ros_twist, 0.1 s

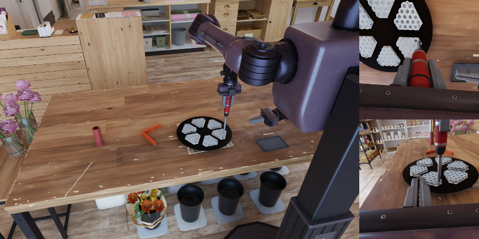R 451 -14 881, 0 99 -13, 100 0 0, 2. L 512 108 961, -1 1 -100, 0 -100 -1, 29. Base. Camera -520 563 1644, 80 -16 -58, -20 -98 -1

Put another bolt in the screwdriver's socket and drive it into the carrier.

right_twist: {linear: {x: 0.000, y: 0.000, z: 0.000}, angular: {x: 0.00, y: 0.00, z: 0.00}}
right_gripper: {position: 0.000}
left_twist: {linear: {x: -0.007, y: 0.002, z: -0.006}, angular: {x: 0.00, y: 0.00, z: 0.00}}
left_gripper: {position: 0.000}
cmd_vel: {linear: {x: 0.000, y: 0.000}, angular: {z: 0.00}}
